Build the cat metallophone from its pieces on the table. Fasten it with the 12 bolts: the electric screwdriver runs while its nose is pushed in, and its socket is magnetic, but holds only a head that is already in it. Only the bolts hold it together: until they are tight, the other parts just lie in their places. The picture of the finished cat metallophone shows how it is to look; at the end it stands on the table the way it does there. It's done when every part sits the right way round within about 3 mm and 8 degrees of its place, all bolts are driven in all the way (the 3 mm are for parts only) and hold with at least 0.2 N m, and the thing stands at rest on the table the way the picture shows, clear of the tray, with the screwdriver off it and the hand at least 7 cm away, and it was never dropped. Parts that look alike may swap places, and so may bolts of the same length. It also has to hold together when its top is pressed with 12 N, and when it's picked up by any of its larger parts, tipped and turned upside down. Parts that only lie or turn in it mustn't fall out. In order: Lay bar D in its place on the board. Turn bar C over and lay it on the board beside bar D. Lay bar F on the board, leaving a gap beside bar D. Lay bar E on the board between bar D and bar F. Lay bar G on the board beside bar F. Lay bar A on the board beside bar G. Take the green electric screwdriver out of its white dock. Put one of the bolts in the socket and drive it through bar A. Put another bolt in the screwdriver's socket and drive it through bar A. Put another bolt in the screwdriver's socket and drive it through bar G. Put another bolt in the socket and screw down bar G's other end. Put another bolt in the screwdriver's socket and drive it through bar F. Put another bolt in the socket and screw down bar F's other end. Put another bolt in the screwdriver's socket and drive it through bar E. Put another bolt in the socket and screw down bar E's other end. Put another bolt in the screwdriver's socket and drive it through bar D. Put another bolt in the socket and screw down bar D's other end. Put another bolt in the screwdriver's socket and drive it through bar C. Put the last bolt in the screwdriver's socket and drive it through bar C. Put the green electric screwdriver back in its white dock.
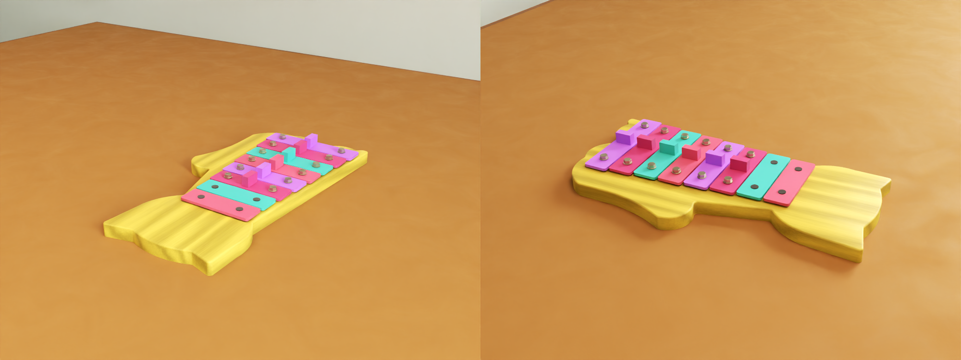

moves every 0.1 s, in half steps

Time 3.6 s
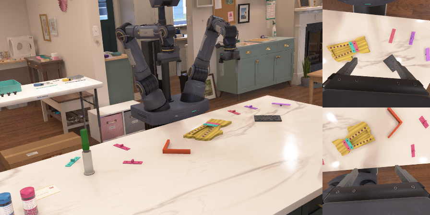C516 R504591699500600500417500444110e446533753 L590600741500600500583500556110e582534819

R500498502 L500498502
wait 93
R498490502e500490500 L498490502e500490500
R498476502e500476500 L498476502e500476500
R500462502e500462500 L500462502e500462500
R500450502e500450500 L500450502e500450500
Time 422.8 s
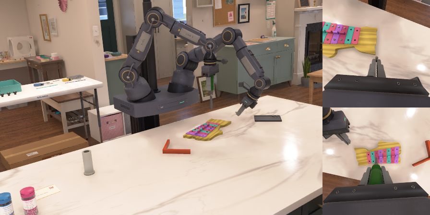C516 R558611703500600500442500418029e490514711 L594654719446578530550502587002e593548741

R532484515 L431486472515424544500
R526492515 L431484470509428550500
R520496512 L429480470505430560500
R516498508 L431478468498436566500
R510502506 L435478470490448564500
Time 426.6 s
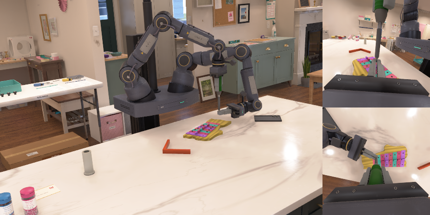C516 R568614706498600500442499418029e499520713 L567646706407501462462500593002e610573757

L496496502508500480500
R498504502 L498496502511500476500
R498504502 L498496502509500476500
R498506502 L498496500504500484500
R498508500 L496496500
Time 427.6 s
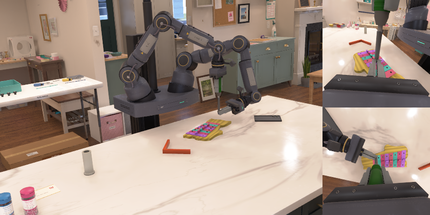C516 R568616707499600500442500418029e499520713 L567646706410522463462500592002e607561757

R498496500
hold
hold
hold
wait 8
L496498500500500502514
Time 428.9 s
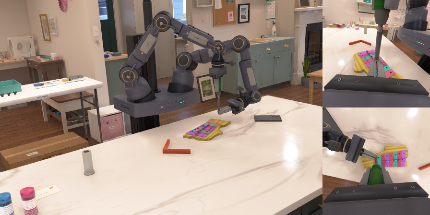C516 R568615707499600501442500418029e498519712 L567646706410521463462499593002e607561757

L496498500500500502509
hold
R498500500
hold
hold
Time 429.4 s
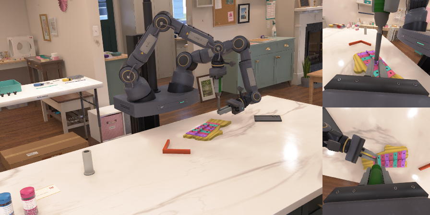C516 R568616707500600500442500418029e499520712 L567646706409521463462499593012e608561757

R496496500 L502500502
R494494500 L506500504
R490492496 L516500508500502494500
R484490492 L532500515504502488500
R476490483 L547498521509506476500
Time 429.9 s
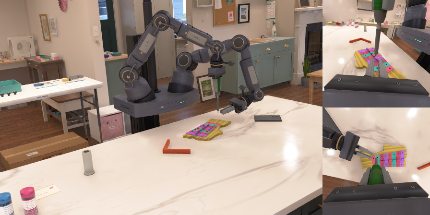C516 R565615705500600500442500418029e497519712 L573646709410527465463499593011e607560757

R467494469 L565500528513512462500
R459500453 L581502534513520448500
R454510437 L595504540516528436500
R452520433 L599504540514536432500
R452528431 L607502541508544432500
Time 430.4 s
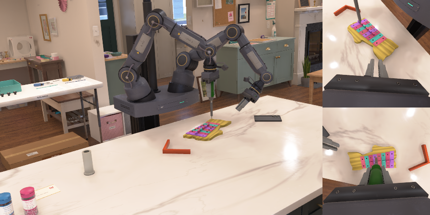C516 R554618690500600500442500418029e490516705 L598647719433574491489502599011e599544755

R456530437 L607504539502552438500
R461532445 L609510539495558442500
R467534455 L611516537491564444500
R477530471 L605518531487568452500
R486522484 L603522529483574462500
